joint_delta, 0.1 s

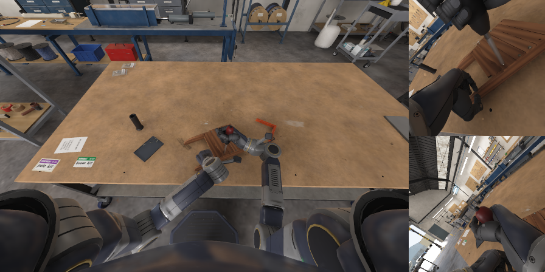R joints -1 2 12 91 92 -78 0, 428 -41 231, -23 97 2, 97 23 7, 0, tips 35 65 102, 20 39 67, 5 37 67, -9 32 63, -22 31 60. L joints -38 9 -16 94 -32 -90 68, 385 -20 51, 0 0 -100, -95 -30 0, 1, tips 17 -35 106, 19 -58 108, 6 -43 74, -10 -40 66, -21 -39 59. Torso joints 608. Base. Head 0 55. Camera 104 0 699, 57 0 -82, 0 -100 0

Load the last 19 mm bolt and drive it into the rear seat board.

R500500500492502498493500t499503497i501507489m500506491r499509492l500511488 L500501500500501500499501t500500500i500500500m500499500r500500500l500500500 B500500500
